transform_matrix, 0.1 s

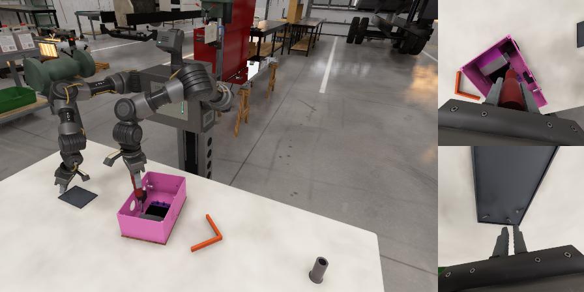R 603 -283 39, 19 -37 -91, 89 46 0, 11. L 554 137 218, 0 1 -100, -50 -87 -1, 35. Base. Camera 1080 709 838, -78 -35 -53, -43 90 4
right matrix: -0.420 0.887 0.194 0.603 0.804 0.462 -0.374 -0.283 -0.421 0.000 -0.907 0.039; gripper: 0.011
left matrix: 0.866 -0.500 0.004 0.554 -0.500 -0.866 0.013 0.137 -0.004 -0.013 -1.000 0.218; gripper: 0.035
base: 0.000 0.000 0.000

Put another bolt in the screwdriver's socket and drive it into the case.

right matrix: -0.419 0.887 0.195 0.604 0.804 0.462 -0.374 -0.283 -0.421 0.000 -0.907 0.037
left matrix: 0.866 -0.500 0.004 0.554 -0.500 -0.866 0.014 0.138 -0.004 -0.014 -1.000 0.218; gripper: 0.022
